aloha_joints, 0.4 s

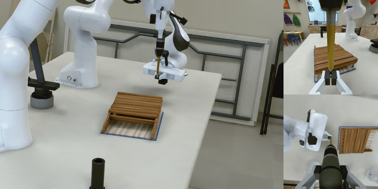R joints 36 30 25 78 -13 74 56, 460 217 338, 0 1 -100, 11 -99 -1, 37. L joints -72 54 60 137 36 60 39, 463 229 138, -20 -98 -7, -98 20 1, 2. Camera 830 -1692 751, -21 92 -34, 97 25 8
[-1.260, 0.944, 1.044, 2.398, 0.622, 1.047, 0.684, 0.03, 0.634, 0.525, 0.442, 1.367, -0.226, 1.293, 0.969, 0.46]

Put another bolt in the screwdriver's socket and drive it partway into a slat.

[-1.273, 0.930, 1.060, 2.406, 0.631, 1.054, 0.691, 0.07, 0.634, 0.524, 0.442, 1.366, -0.226, 1.294, 0.970, 0.02]
